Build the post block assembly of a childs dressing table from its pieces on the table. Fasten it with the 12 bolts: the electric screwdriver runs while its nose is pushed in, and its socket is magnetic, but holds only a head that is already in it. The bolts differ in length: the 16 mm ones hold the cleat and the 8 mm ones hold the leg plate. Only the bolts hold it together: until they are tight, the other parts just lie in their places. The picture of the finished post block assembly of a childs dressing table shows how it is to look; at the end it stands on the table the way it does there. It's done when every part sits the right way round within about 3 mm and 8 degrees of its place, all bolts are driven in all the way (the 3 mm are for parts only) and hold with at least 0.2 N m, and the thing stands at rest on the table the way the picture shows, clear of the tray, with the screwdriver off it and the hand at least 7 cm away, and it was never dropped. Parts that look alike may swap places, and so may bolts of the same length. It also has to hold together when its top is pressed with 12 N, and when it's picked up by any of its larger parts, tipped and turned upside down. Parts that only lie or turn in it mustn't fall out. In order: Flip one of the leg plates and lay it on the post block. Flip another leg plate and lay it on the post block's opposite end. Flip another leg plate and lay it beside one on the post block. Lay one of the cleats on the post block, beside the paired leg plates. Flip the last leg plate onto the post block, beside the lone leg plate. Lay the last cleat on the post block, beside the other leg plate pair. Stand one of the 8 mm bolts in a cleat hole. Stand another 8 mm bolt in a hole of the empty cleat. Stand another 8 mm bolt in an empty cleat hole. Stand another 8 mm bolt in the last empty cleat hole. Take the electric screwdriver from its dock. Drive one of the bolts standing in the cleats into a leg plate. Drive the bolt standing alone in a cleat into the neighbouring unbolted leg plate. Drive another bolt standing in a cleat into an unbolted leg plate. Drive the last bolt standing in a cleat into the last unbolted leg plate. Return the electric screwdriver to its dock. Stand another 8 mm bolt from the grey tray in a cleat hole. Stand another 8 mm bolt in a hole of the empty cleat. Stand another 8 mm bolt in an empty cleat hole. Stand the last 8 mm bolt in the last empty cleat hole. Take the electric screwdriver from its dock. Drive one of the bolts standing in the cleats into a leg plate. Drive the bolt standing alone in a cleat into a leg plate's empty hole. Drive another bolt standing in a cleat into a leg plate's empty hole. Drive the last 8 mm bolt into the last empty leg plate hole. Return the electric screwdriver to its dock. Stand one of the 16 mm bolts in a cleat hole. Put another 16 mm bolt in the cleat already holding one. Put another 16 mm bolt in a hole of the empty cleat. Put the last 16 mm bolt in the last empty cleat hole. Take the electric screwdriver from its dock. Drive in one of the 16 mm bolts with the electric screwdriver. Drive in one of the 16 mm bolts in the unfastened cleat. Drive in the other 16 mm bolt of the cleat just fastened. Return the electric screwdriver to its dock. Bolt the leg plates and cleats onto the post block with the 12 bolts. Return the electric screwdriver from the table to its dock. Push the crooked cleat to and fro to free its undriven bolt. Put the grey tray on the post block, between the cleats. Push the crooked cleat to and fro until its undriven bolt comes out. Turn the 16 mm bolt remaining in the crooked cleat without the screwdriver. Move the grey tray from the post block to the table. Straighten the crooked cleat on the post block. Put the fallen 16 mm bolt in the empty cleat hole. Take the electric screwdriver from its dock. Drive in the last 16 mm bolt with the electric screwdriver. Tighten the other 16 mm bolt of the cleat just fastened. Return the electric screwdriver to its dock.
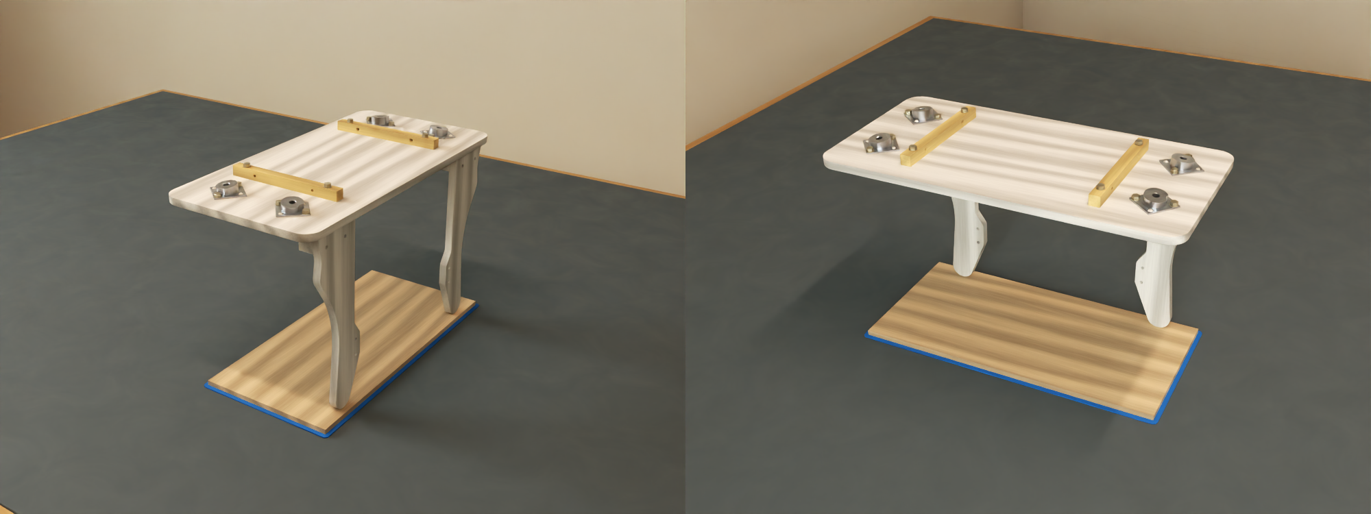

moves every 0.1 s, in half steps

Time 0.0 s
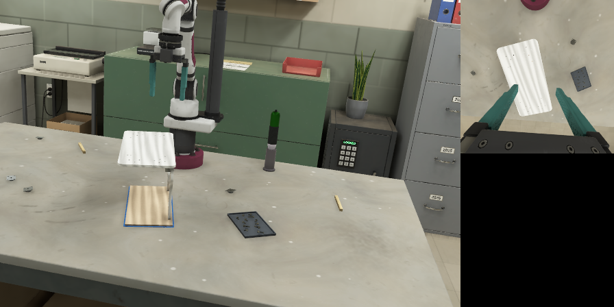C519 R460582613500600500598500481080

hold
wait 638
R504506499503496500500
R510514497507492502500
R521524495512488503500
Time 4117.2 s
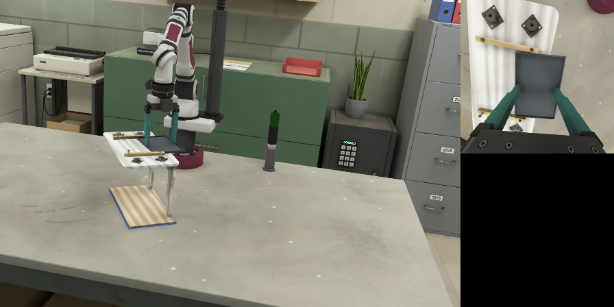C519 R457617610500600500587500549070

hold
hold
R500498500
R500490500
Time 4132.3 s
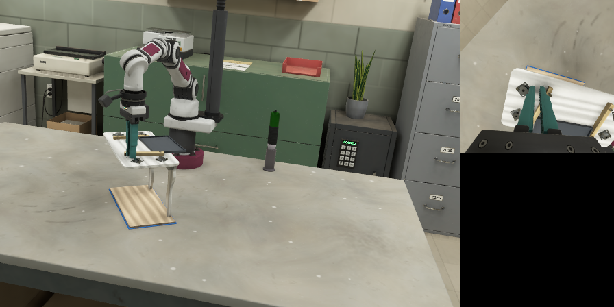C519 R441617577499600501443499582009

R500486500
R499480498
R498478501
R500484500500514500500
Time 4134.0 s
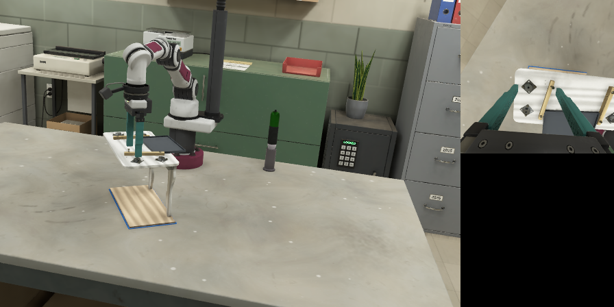C519 R443613575499600501457499590080

R499520498
R500520500
R500516500
R500512500
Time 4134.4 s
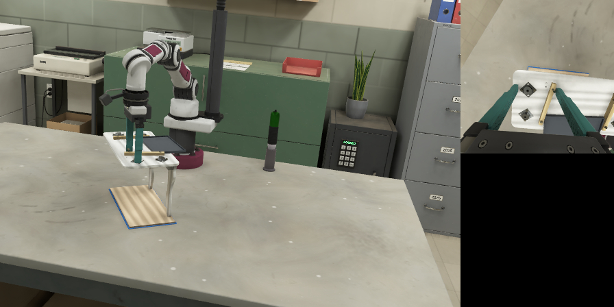C519 R443617575499600501457499590080

hold
R500502500
hold
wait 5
R500500500500500500492
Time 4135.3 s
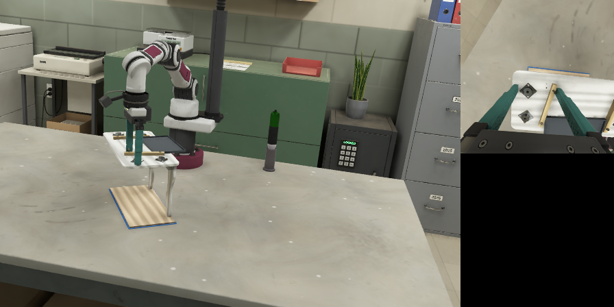C519 R443618575499600501457499590080

hold
hold
hold
R500500500500500500481
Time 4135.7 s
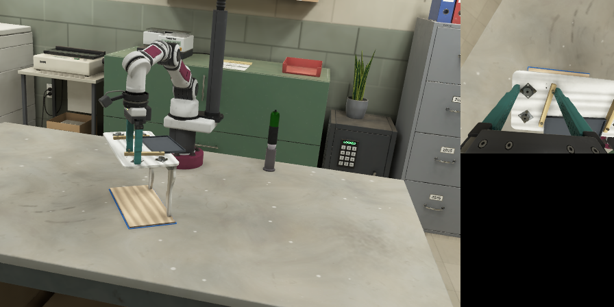C519 R443617575499600500457500591068

R502500499
R498502501
R500502500
R500500500
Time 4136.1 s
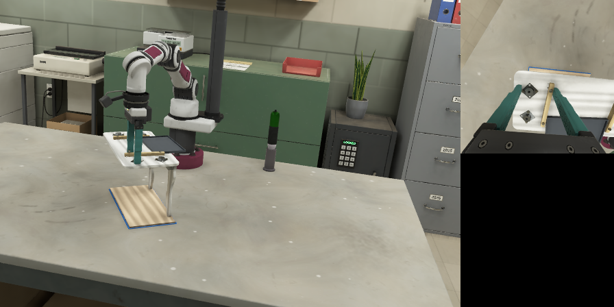C519 R443618574499600500458499591065

R500500500
R502500499
hold
hold
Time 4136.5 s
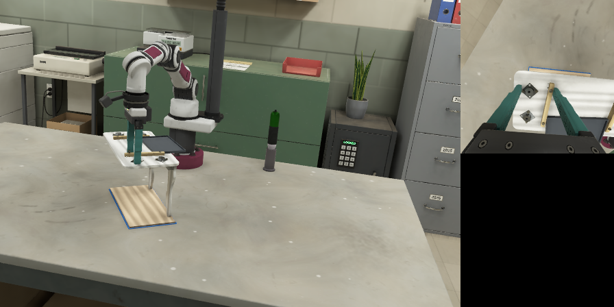C519 R443618574499600501458499591065

hold
hold
hold
hold
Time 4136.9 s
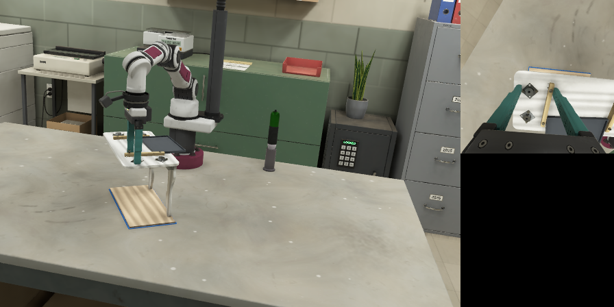C519 R443618574499600501458499591065

hold
hold
hold
hold
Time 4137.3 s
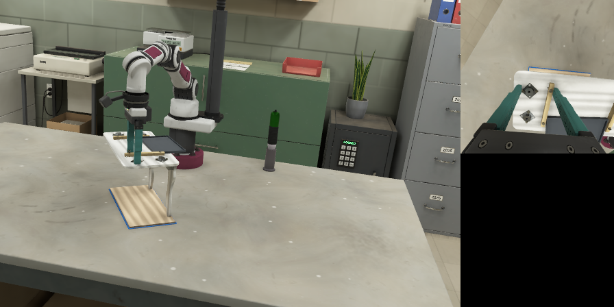C519 R443618574499600501458499591065

R502500499500498500514
R502500499500498500511
hold
hold
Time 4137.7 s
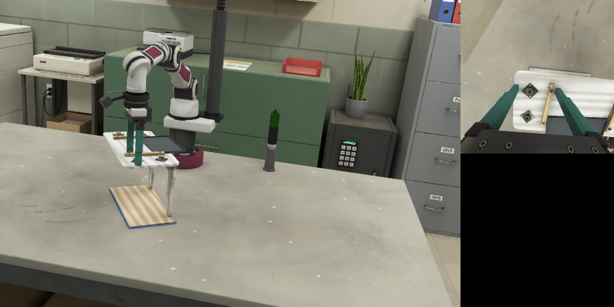C519 R444618574499600501458499591076

R500498500
R500488500
R501480502
R501476502
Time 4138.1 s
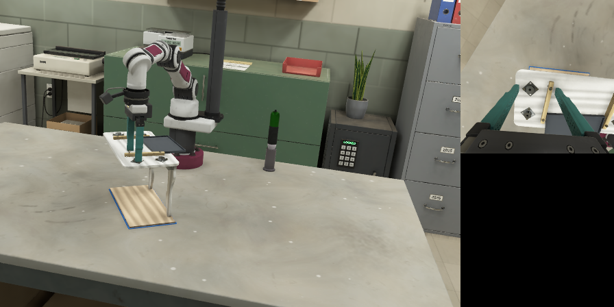C519 R444615574499600500458499591076

R500478500500510500500
R500488500500548500500
R500498500500588500484
R500500500502608499500
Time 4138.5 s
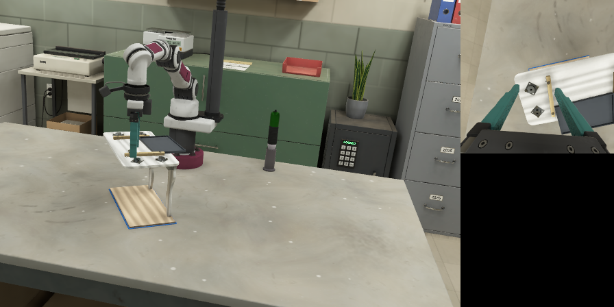C519 R444613574499600500499500600068

R500500500502612499500
R500500500500612500500
R502500506501604502500
R512500533500572500500
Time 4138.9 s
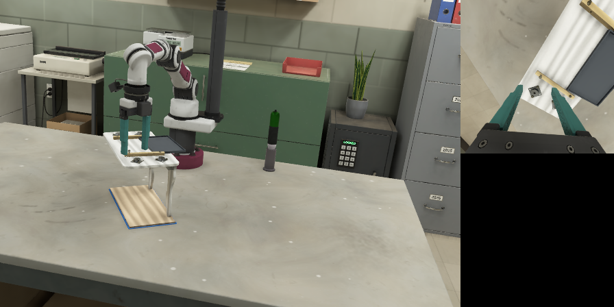C519 R444613576500600501569500573060

R522500561500538500500
R533498578500522500500
R536498583502520499500
R536496585502520499500
